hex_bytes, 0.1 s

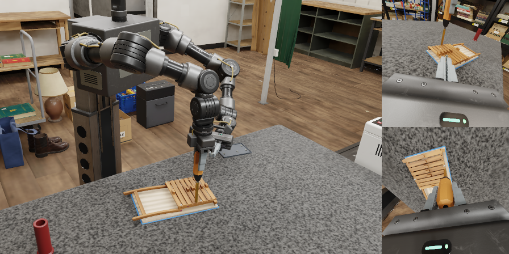R 60 637 1010, -3 100 -1, 36 0 -93, 32. L 125 727 1236, -34 16 -93, -94 1 35, 2. Base. Camera 829, 2 44 90, 100 -5 0

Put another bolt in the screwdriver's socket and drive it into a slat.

8027FC7F8800800800FFF800800800800800800F7C800800800
